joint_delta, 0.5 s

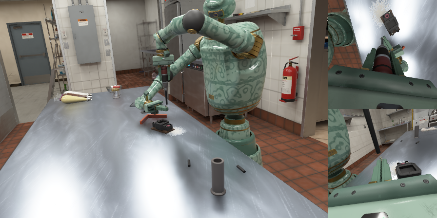R joints 62 22 -84 57 -52 97 -145, 435 -9 95, -48 88 -1, 88 48 -1, 2. L joints 124 11 -105 100 140 -92 4, 428 -2 269, 0 1 -100, 96 -28 0, 34. Torso joints 292. Base. Camera 785 1242 480, -25 -93 -28, -96 28 -8

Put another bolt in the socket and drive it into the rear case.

R499501501507501492507498 L500501500500500500499490 B500500500
